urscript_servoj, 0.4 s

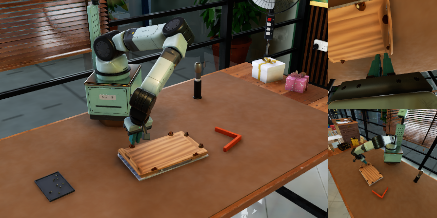R joints 20 71 -62 105 -126 -71 -56, 170 -379 116, -26 32 -91, -77 -63 0, 11. Camera 485 -1601 875, -14 88 -45, 99 15 -2
servoj([0.3484, 1.2432, -1.0739, 1.8307, -2.2050, -1.2365, -0.9714])
rq_move(224)

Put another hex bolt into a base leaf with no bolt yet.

servoj([0.5195, 1.2957, -1.0762, 1.7311, -2.2153, -1.3969, -0.7986])
